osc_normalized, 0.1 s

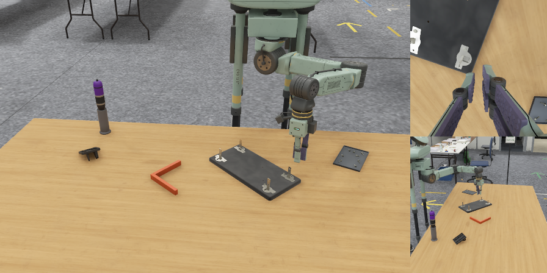R 729 85 87, 5 3 -100, -90 42 -3, 12. Base. Camera 1841 -113 788, -86 -9 -50, -10 99 -1

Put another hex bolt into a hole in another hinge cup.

[-0.077, 0.118, -0.020, -0.010, 0.010, 0.053, 0.80, 0.000, 0.000, 0.000]
